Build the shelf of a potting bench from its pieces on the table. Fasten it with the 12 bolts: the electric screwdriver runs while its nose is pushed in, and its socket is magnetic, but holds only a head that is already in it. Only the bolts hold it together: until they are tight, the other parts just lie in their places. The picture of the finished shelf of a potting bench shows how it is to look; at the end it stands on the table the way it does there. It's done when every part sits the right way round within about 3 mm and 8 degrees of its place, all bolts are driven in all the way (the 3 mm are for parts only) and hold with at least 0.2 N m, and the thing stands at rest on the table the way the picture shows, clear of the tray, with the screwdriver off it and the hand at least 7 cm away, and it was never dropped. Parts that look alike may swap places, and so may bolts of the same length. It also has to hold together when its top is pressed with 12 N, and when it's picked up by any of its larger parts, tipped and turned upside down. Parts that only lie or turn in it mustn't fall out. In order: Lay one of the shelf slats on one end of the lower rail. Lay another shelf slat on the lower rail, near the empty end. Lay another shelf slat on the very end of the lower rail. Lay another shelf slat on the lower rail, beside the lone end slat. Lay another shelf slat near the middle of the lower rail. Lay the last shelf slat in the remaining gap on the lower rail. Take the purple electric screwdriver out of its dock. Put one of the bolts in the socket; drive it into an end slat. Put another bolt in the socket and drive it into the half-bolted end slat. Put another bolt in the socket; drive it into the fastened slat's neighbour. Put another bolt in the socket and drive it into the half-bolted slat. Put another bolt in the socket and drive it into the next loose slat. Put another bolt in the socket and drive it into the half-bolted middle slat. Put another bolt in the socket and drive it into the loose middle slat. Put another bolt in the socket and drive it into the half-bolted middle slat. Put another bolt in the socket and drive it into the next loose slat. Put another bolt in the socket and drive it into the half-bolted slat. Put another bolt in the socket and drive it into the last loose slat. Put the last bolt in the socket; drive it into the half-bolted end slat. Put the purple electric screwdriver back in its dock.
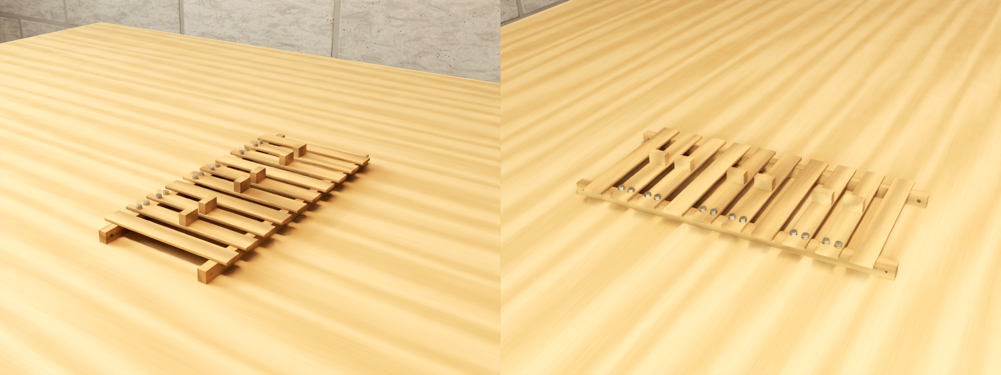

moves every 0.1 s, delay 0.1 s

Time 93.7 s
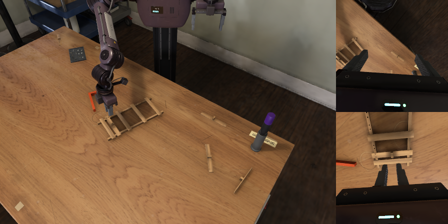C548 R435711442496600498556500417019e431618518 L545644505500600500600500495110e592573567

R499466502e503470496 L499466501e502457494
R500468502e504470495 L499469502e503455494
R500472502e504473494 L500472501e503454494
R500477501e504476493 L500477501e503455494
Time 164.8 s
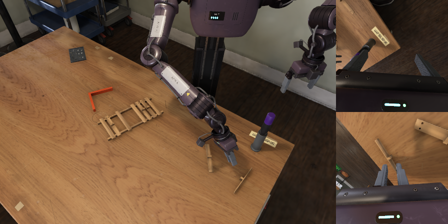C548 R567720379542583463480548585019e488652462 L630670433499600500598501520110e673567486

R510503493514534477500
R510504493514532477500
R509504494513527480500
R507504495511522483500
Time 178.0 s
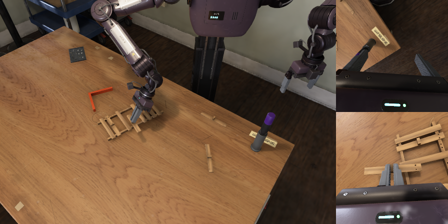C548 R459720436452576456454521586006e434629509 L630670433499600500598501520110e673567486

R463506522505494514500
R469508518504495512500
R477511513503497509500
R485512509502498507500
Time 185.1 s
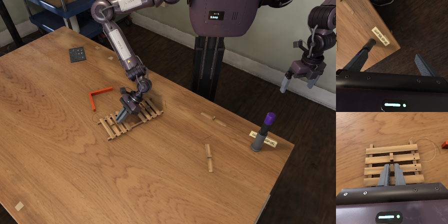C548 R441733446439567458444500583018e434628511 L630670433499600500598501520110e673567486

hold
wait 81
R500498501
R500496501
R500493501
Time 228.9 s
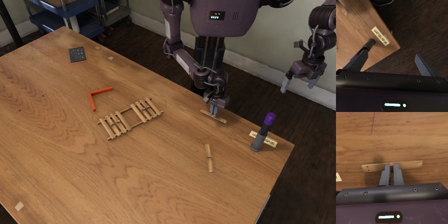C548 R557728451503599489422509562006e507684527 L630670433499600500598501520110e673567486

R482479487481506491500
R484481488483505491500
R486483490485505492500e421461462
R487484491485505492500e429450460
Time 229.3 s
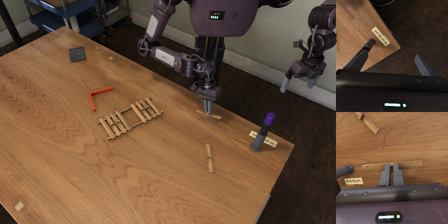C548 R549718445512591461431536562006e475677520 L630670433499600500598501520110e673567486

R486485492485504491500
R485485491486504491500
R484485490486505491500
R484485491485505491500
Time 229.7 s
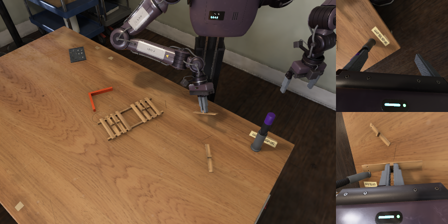C548 R544711441519578441441557557006e449655504 L630670433499600500598501520110e673567486

R483483490484505491500
R484483491485504491500
R487486493487503492500
R490489496490503494500
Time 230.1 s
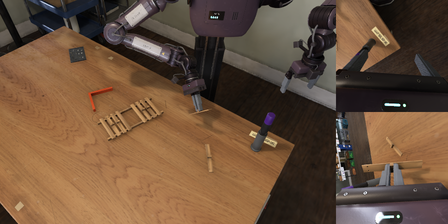C548 R537704437524560424453576545006e444648504 L630670433499600500598501520110e673567486

R494493498494502496500
R497496499497501498500
hold
hold
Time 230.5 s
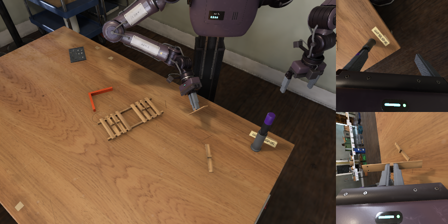C548 R533701435526551418459583538006e443647507 L630670433499600500598501520110e673567486

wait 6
R500500500
R501501499501500500500
R502502497502500500500
R502503495502500501500e502499491
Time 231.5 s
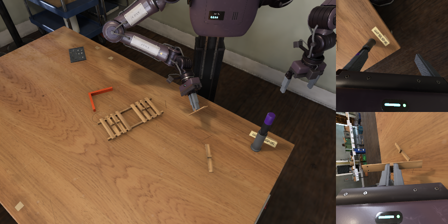C548 R534701435526551418460583539006e443647506 L630670433499600500598501520110e673567486

R503505494503501501500
R503506492504501501500e503499487
R502507491505502501500
R500509490506502502500e503496485
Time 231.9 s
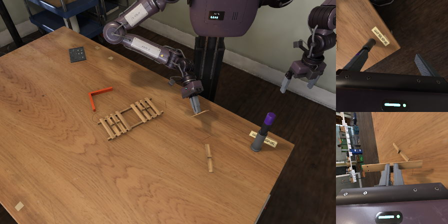C548 R535704431524555420459580543006e444647502 L630670433499600500598501520110e673567486

R499510490506503502500e503494482
R497511490506505502500e503493482
R495511491507506502500e503493483
R493511491507506501500e503493485
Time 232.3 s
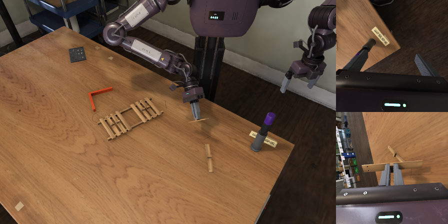C548 R534708426518562424460575552006e445645495 L630670433499600500598501520110e673567486

R492510492506507501500e503493486
R490510493506508501500e504494487
R490510494506508501500e504495488
R489509494505509501500e504497489
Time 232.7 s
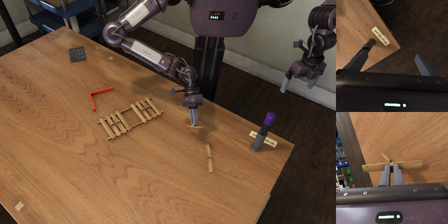C548 R531713422509570429465569563006e446642489 L630670433499600500598501520110e673567486

R489507494505509500500e505499490
R488507494505510500500e506500491
R487507495505510500500e507501490
R487507496505511500500e509501489
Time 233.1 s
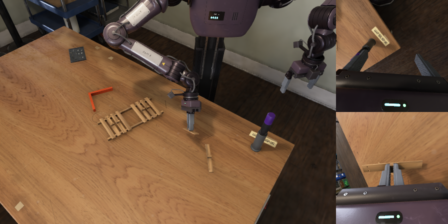C548 R526717418499575434474564572006e448641484 L630670433499600500598501520110e673567486

R486506495505512500500e510502488
R485506495506512499500e511501486
R483506496506513499500e512500484
R482505495505515499500e514498482
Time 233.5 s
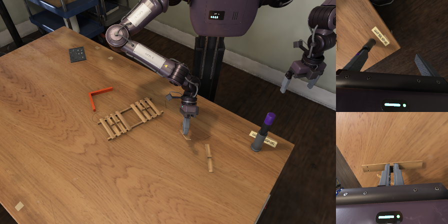C548 R520720416489580441487558580006e452640479 L630670433499600500598501520110e673567486

R479506495506518499500e515495481
R477506496507520498500e515492480
R473504496507523497500e513488480
R468504496507528496500e511485481
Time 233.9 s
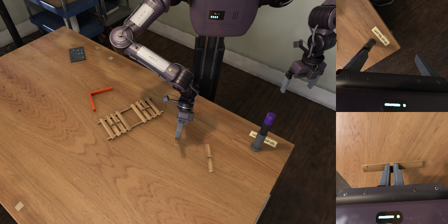C548 R511722413478585452511551585006e457638471 L630670433499600500598501520110e673567486

R461504498507533494500e508481484
R455503501507539493500e503478489
R450500504507544491500e497478494
R448498506505547489500e490479501
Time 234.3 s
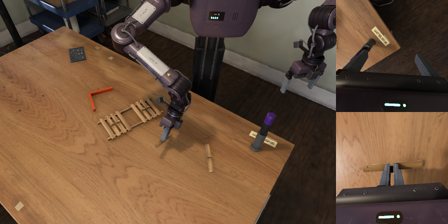C548 R494724412467591476555539574006e460630465 L630670433499600500598501520110e673567486

R446494509503549488500e484481509
R447489510501550488500e480481514
R450488512499549489500e478483519
R456486514497545491500e477486523
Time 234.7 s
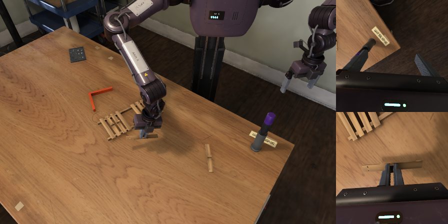C548 R471722416476597503596523516006e452620469 L630670433499600500598501520110e673567486

R462486515496539492500e479487525
R469490516496532494500 Le499500496
R473492515496527496500e484492523
R477494516497524497500
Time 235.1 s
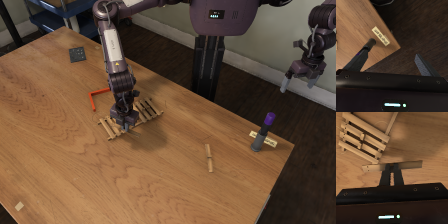C548 R454717422492599507590510457006e442615481 L630669433499600500598501520110e673567486

R481491513497521497500
R484494512497518498500e491495518
R487495511497515499500 Le498498496
R489494510498512499500
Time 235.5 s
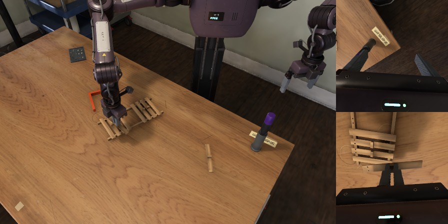C548 R445714428498600503571504430006e437613491 L630670433499600500598501520110e673568487

R491495508498510499500
R494497507498508499500
R497497504499505500500
R498498503500503500500
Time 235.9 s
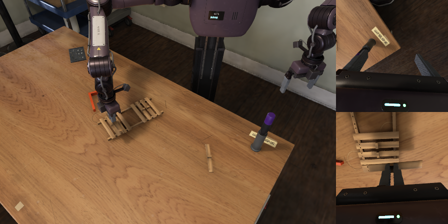C548 R440713431500600500559500419006e434611498 L630670433500600500598500520110e673567486

hold
hold
hold
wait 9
R502500503
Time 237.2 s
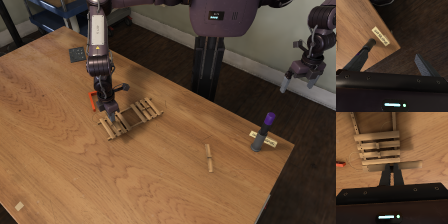C548 R440712432500600500556500417006e434611498 L630670433499600500598501520110e673567486

R504502506
R507504512
R511507519
R516512527
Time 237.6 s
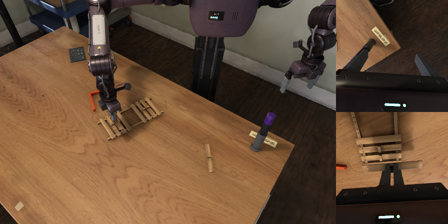C548 R442714435500600500556500417006e434611500 L630670433499600500598501520110e673567486

R520516535499500500500
R521518535
R518518530
R513518521
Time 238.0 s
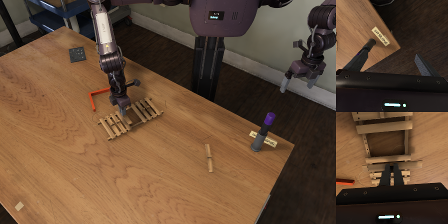C548 R450722449500600499556499417006e432612508 L630669434499600500598501520110e673567486

R508518512
R504514506
R501509502
R500505502
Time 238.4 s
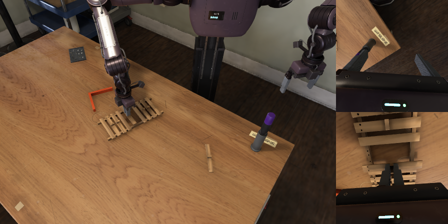C548 R453729453500600500556500417006e432614509 L630670433499600500598501520110e673567486

hold
R501499501
hold
hold
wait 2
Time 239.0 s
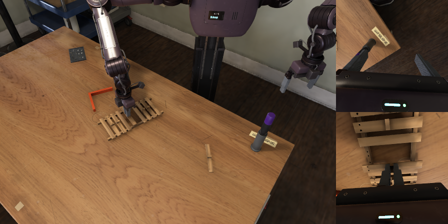C548 R453730453500600499556499417006e432614508 L630670433499600500598501520110e673567486

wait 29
R501501501499500501500
R501503501499500502500
R501506502498500503500
R501507502498501503500
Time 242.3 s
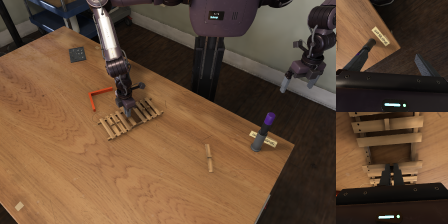C548 R453731453498600498556500417006e432614508 L630670433499600500598501520110e673567486

R501507502498501502500
R500506501499500501500
R500505501
R500503501
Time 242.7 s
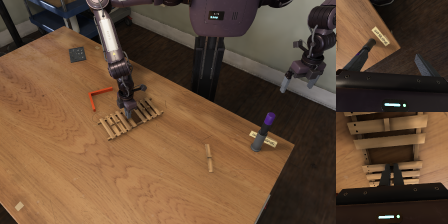C548 R453734454496600496556499417006e432615507 L630670433499600500598501520110e673567486

R500501501
R501500501
R501500501
R501500501500500500515
R501500501500500500513
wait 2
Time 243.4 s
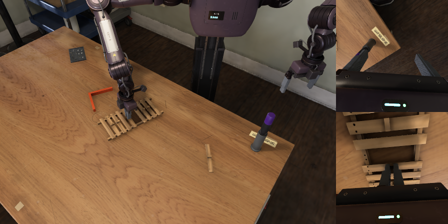C548 R453735454495600497556500417006e432615506 L630670433499600500598501520110e673567486

hold
hold
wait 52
R500498500
R500496501
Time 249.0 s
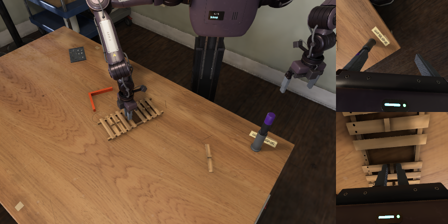C548 R453735454496600497556500417019e432616506 L630670433499600500598501520110e673567486

R501493501
R501489501
R500487501
R500488501
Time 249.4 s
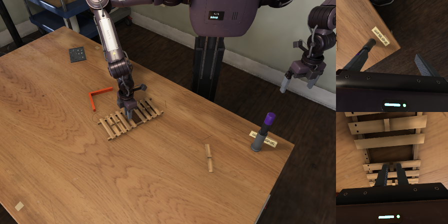C548 R453732454496600497556500417019e432615508 L630670433499600500598501520110e673567486

R502488500500498500500
R507485496500494500500
R515483493501489501500
R525486487501482501500
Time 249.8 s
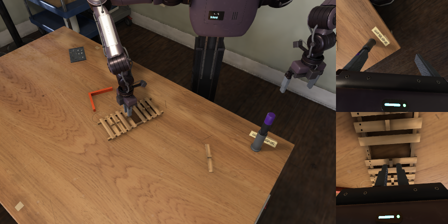C548 R454727453496600496559499420019e432614510 L630670433499600500598501520110e673567486

R532489482501476500500e506500471
R535493481502474500500
R535495480501473501500
R535497482501473501500
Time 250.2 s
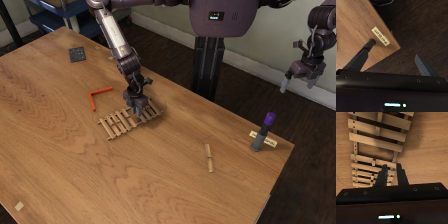C548 R467722445496600497582501443019e434614500 L630670433499600500598501520110e673568486

R534498482501474500500
R534498481502474500500
R535498481501474500500
R536498480501474500500
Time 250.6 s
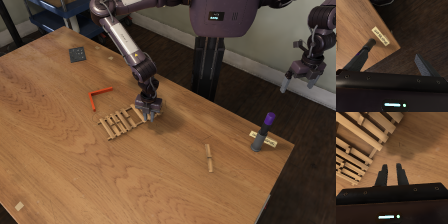C548 R482721437497600498598503481019e440615484 L630670433499600500598501520110e673568486

R535499481501473500500e525499466
R535499482501473500500
R534499482501474500500
R534500482501474500500
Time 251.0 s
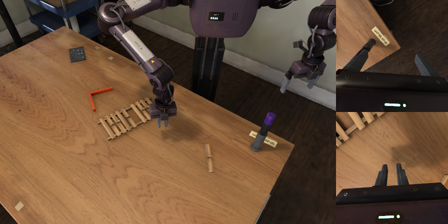C548 R498721427497600498597503522019e450615470 L630670433499600500598501520110e673568487

R534500481500474500500
R534500481500474499500e533498476
R534500481501473499500
R534501482501473500500
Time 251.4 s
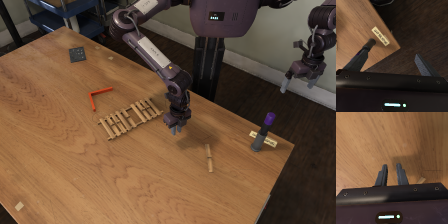C548 R513721418498600499581502559019e463615459 L630670433499600500598501520110e673567486

R534501482500474500500
R533500481500474499500
R533501480500474499500
R533502481500474500500
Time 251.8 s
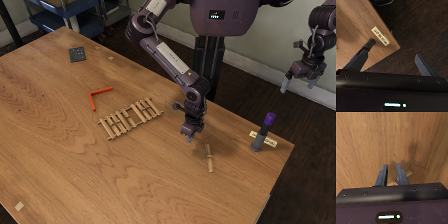C548 R528722409499600500550501586019e479615451 L630670433499600500598501520110e673567486

R532503482500474500500
R528503485500477499500e540501493
R524504487499481499500
R517506490499486500500
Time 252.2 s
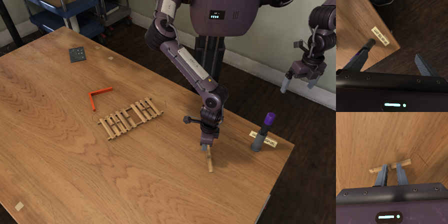C548 R542724401500600501514499599019e497615446 L630670433499600500598501520110e673567486

R511508494500491500500
R505507498500495499500
R501505500
hold
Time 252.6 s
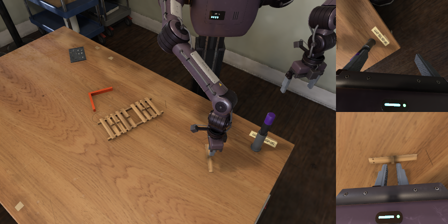C548 R548727397500600500498500600019e506618446 L630670433499600500598501520110e673567486

hold
hold
hold
hold
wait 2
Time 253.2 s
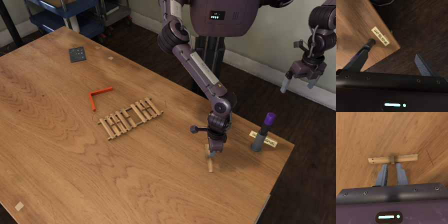C548 R548728397500600500498500600019e506618446 L630670433499600500598501520110e673567486

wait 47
R499502502
R498504502
R498509502
R498514502500500501500
